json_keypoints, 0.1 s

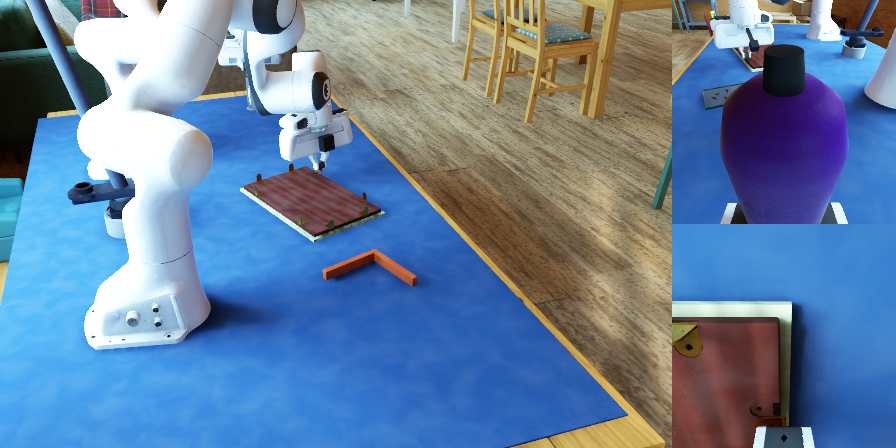R 480 106 42, 4 -11 -99, 94 33 0, 0. L 425 694 140, -14 -95 -28, -99 14 4, 32. Camera 60 -1442 758, 25 84 -49, 96 -29 -2
{"right": {"points": [475.1, 119.4, 161.5, 470.6, 102.9, 42.3, 489.8, 109.7, 42.3]}, "left": {"points": [441.6, 808.0, 173.8, 399.1, 697.8, 140.6, 450.3, 690.7, 138.6]}}

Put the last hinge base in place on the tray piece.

{"right": {"points": [473.9, 119.5, 159.6, 469.8, 103.4, 40.3, 488.7, 110.1, 40.4]}, "left": {"points": [441.6, 808.0, 173.8, 414.9, 695.5, 140.0, 434.7, 692.8, 139.3]}}
